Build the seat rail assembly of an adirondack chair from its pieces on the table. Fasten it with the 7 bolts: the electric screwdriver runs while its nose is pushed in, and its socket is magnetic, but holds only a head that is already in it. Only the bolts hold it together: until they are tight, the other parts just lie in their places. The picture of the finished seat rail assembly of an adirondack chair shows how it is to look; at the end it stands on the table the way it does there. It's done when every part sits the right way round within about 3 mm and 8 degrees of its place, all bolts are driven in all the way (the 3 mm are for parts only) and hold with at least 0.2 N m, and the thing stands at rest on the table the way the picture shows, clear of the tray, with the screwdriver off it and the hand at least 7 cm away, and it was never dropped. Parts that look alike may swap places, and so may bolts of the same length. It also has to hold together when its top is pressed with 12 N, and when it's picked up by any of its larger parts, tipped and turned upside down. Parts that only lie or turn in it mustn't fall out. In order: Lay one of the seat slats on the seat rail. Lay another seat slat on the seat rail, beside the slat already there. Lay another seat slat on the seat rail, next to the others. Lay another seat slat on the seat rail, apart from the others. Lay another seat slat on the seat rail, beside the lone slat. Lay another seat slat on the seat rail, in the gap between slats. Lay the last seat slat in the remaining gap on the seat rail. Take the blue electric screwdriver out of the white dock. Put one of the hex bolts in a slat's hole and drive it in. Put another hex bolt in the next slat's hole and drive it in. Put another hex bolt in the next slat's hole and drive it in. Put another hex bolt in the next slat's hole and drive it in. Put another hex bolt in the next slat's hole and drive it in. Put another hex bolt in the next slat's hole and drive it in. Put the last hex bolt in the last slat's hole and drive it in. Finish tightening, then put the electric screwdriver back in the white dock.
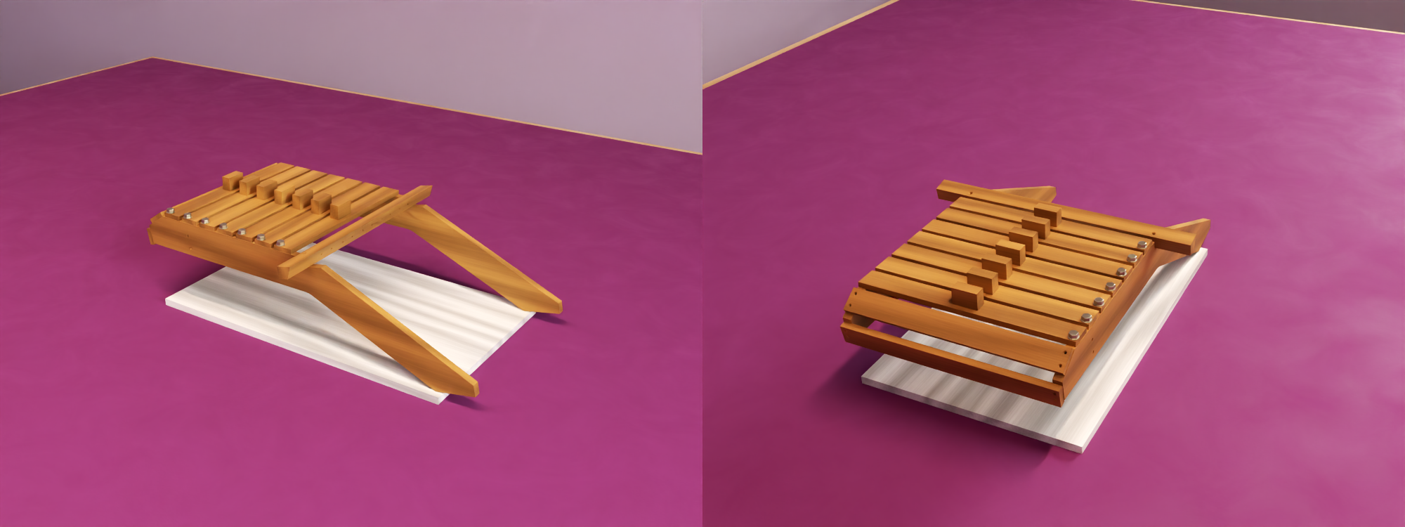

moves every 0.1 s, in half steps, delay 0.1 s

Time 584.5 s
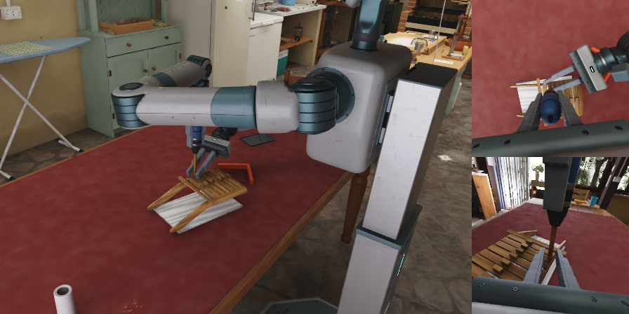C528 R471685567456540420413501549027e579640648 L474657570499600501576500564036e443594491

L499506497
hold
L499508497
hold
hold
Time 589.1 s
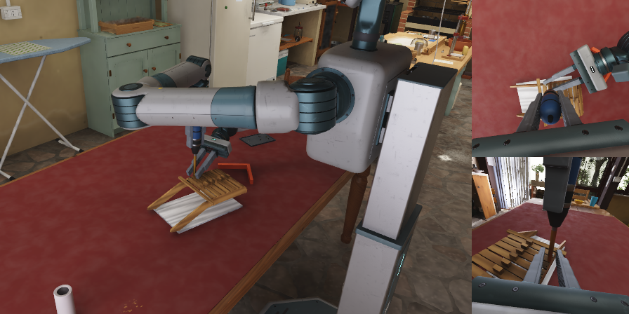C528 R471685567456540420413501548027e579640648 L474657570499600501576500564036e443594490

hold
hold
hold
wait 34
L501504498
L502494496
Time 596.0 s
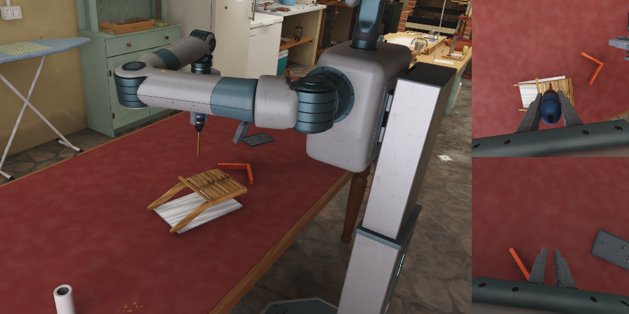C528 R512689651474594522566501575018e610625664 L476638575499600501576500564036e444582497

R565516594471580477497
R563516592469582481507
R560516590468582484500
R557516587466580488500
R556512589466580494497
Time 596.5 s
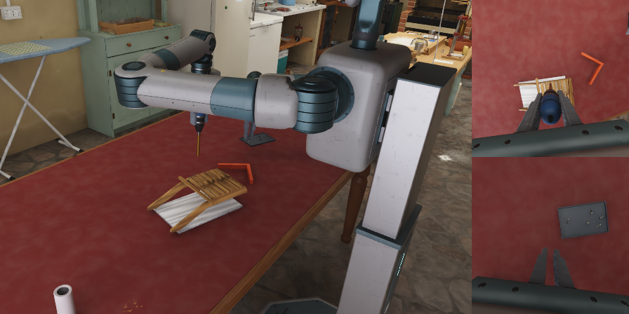C528 R525693671498600508596500527015e611623665 L476638575499600501576500564036e444582497

R552510587466578499500
R551512584467576501500
R547520578470572505500
R541530573473566508500
R529540560480552507500
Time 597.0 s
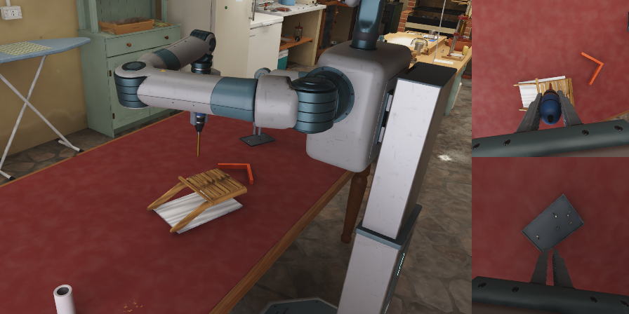C528 R535697689497599484596499473012e615622665 L476638575499600501576500564036e444582497

R518548540487536505500
R509538521
R503522508499508502500
hold
hold
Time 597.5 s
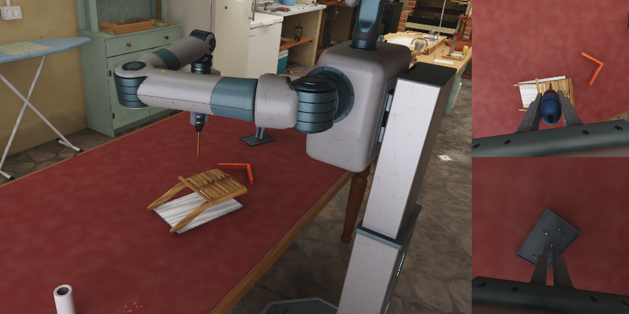C528 R538704696490597478589499454012e615625664 L476638575499600501576500564036e444582496

hold
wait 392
R501498498
R503504497500496500500
R506510496500492500500
R504514495500492500500
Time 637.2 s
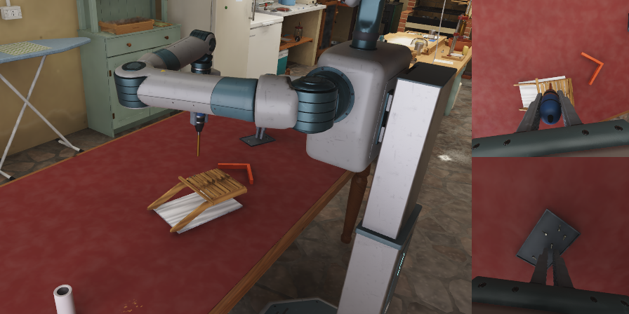C528 R538705696490597478589499454012e615625664 L476638575499600501576500564036e444582497

R503516497
R502512496
hold
hold
hold
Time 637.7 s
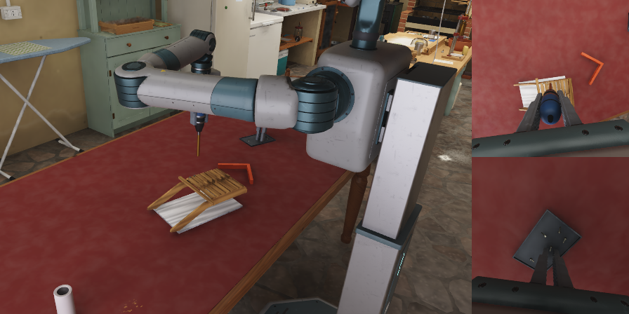C528 R539707696490597478590499457012e615626664 L476638575499600501576500564036e444582497

R502502496500500500495
hold
hold
hold
R502502496500500500495
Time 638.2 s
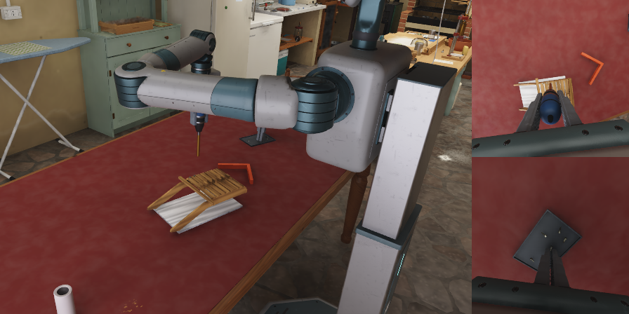C528 R538707696490597478590499457003e615626664 L476638575499600501576500564036e444582497

hold
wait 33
R502498496501498498500
R500480494503494499500
R498458488503488497500
R492440473510468498500
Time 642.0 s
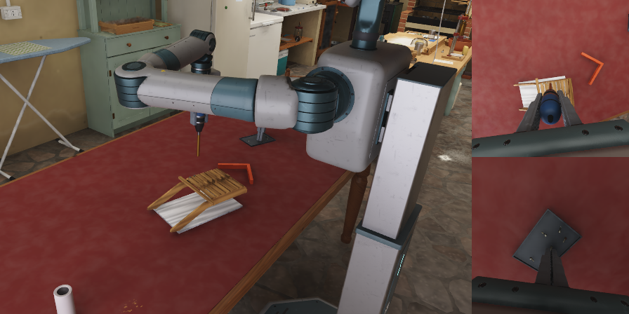C528 R538707695491597478591499459002e615626664 L476638575499600501576500564036e444582497

R487434458517446496500
R481446447523428497500
R476460444525420497500
R473476441526418500500
R471484440525416502500
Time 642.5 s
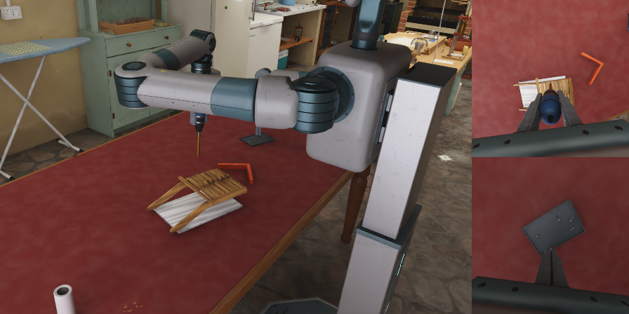C528 R535696687500599490600500500002e616621666 L476638575499600501576500565036e444582496

R472488438526416506500
R471490436524416510500
R472490436523416512500
R472490436522418516500
R468490437518418519500
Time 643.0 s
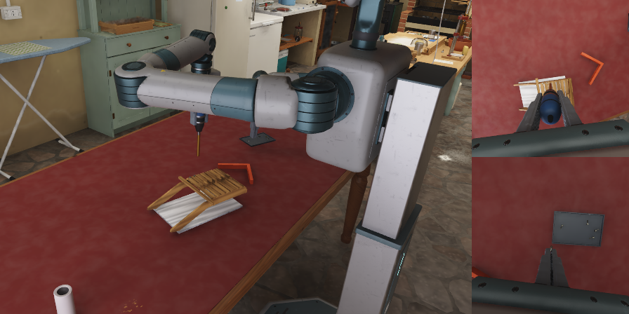C528 R529694675495600507583500556002e617621666 L476638575499600501576500564036e444582497

R464488435517416520500
R460486431514416523500e520492504
R460486429513416525500
R462486425509418525500
R463486424505416528500
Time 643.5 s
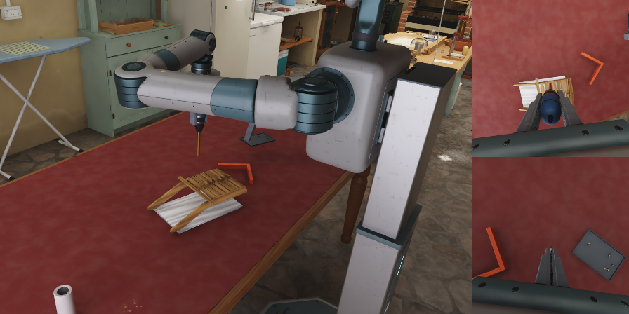C528 R521692662475596510537500593002e622620666 L476638575499600501576500564036e444582497

R463486422503418529500
R463486417500418530500
R465486414496418531500
R466484410493418532500
R466484405489418532500
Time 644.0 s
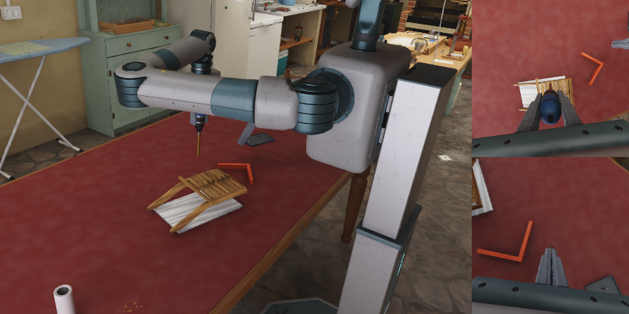C528 R513690646455589490479500598002e627619666 L476638575499600501576500564036e444582497

R464482400484420532500
R460478394477420534500
R458474387473422534500
R457472376466428534500
R456472367462438534500
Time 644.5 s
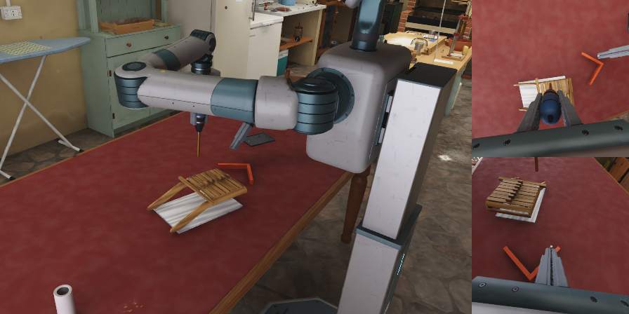C528 R506687625453574451429501571002e622622665 L476638575499600501576500564036e444582497

R448468361460458533500
R441464362458482532500
R436464367458506532500 L502494496500506500500
R437468376459522531500e497584440 L502494496500510500500
R439474386463528526500 L503494499500514500500
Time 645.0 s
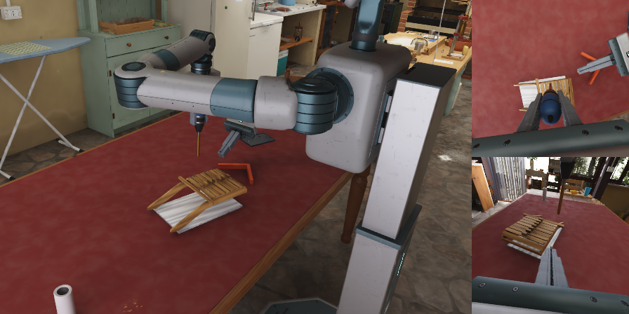C528 R494681598451545425416500555002e611638657 L476638575499600501577500563036e444582497

R437478396469528522500 L503494499500514500500
R438484409477524519500
R443488420483518515500
R454492435
R464494446496506505500
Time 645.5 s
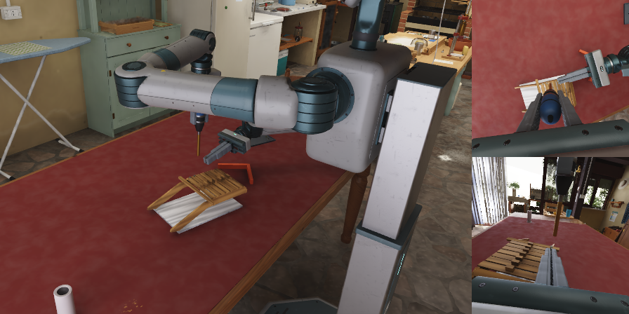C528 R481677578434523428426501568002e609652645 L476638575499600501582500558036e444582497

R478496465
hold
hold
hold
hold
hold
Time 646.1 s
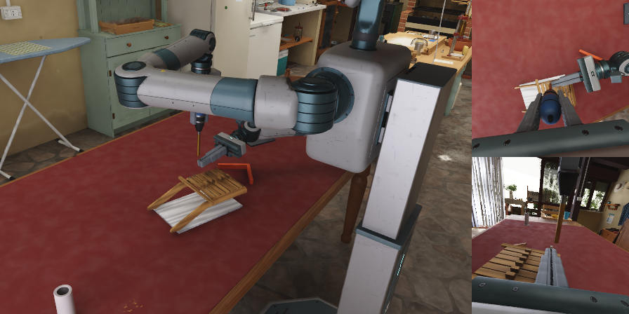C528 R477677573433521429428501569002e605655642 L476638575499600501582500558036e444582497

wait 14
L505500493
L508504486500498500500
L509510484
L508512486
L506510492500498500500
L506504496
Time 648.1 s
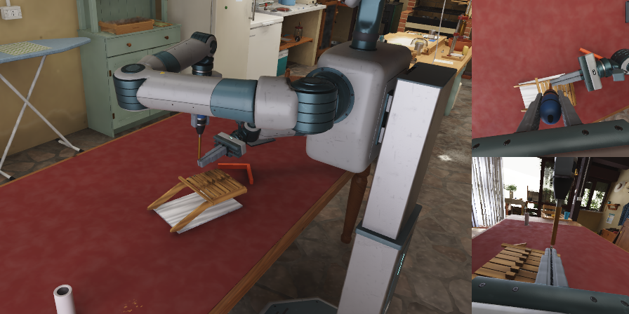C528 R477677573433521429428501569002e605655642 L477640573499600501581500558036e444583496

L504500500
L506498500
R501498498503500499500
R501498498504500495500 L504498500
R503498499511500489500 L502496501500504500500
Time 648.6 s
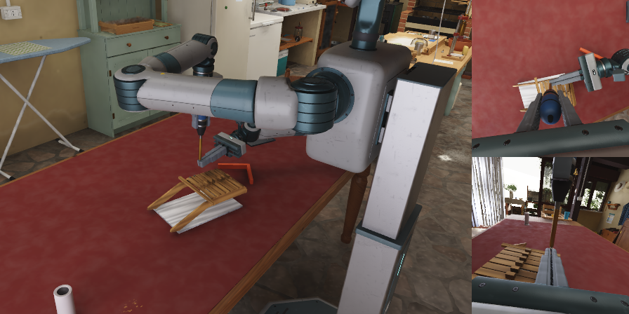C528 R477677573433522429428500569002e605655642 L478641573499600501581500559036e444584496

R503498499518500484500 L502496501500508500500
R504498500522500479500 L503496499501516498500e498494499
R504498502525500478500e453424554 L501496498503526499500
R506498502519500482500 L500496496502514501500
L499494497502488501500
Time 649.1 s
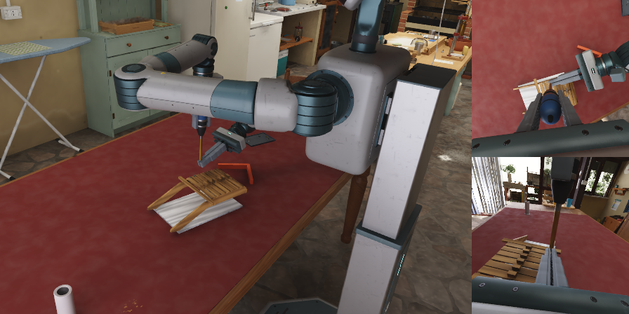C528 R477677573436538433428500569002e598644652 L478641573500600501586500551036e444583496

L502498496500464500500
L502498496500452500500
L502498496500468500500
L502498496500498500500
L502498496500516500500
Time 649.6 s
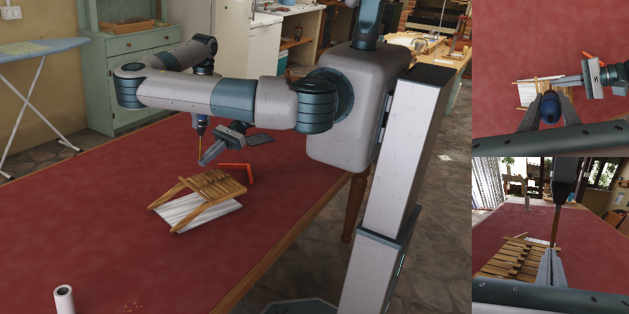C528 R478677574438542434428501569002e596640654 L478641573499600501574500567036e444582496

L503496497500520500500
L503496499500514500500
hold
hold
hold
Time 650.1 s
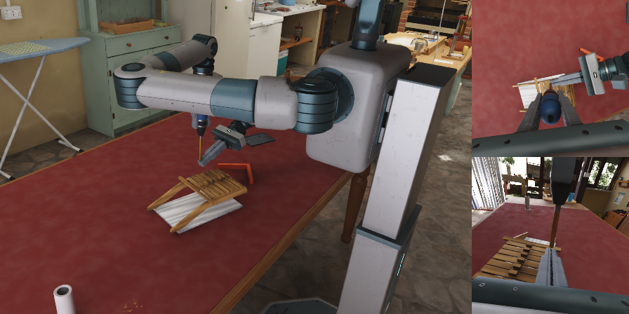C528 R478677574438542434428501569002e596640654 L478641573499600501581500559036e444583496

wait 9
L502492496
L501484498
R500498496497500503500 L499478502
R500498496492500510500 L494476508
R498498495486500514500 L494480508
R498498495481500518500 L495486507
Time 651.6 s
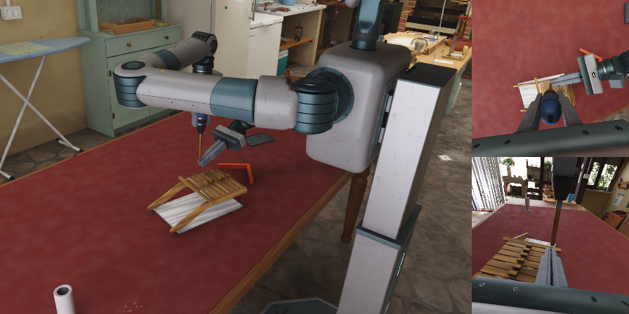C528 R478677573437540434428501569002e597641653 L477639574499600501581500559036e444581496

R498500495481502518500
R498500495481502520500
R499500497485502515500
hold
hold
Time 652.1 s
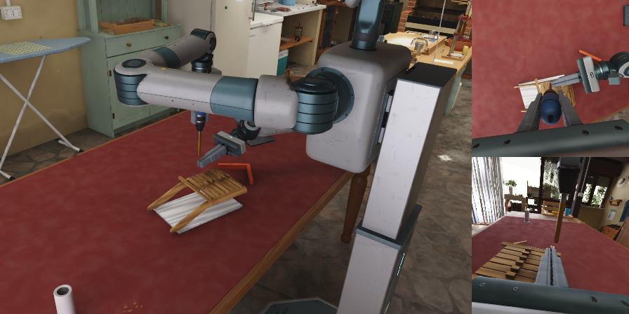C528 R477678573433524430428501569002e603652645 L477637575499600501581500559036e444581497

hold
R501498498
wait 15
L502498496
L504504491
L504512484
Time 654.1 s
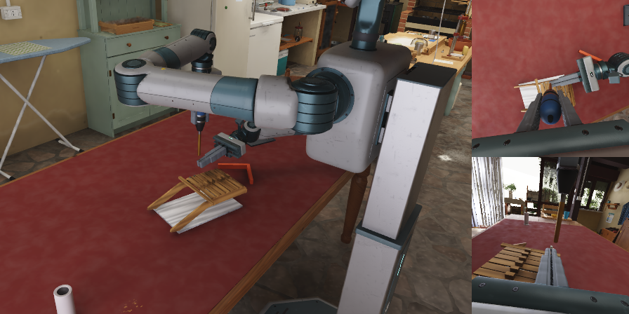C528 R477677573432521429428501569002e604654643 L477637575499600501581500559036e444581497

L504516484
L503516488
L503510493
L503506497
L505502498
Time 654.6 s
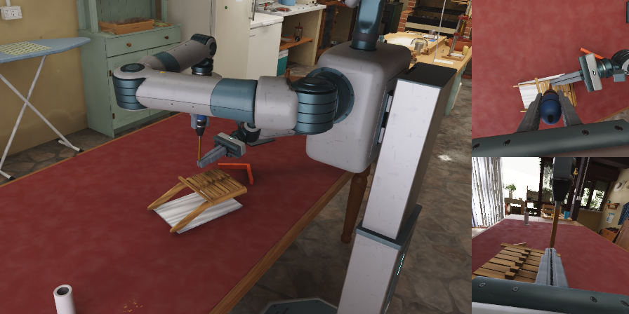C528 R477677573432521429428501569002e604654643 L477641573499600501581500559036e443583495

L504500500
R503496499503500499500 L504498500
R503496499506500496500 L504498500
R503496499513500490500 L504496500
R504496502518500484500 L503496499500502500500
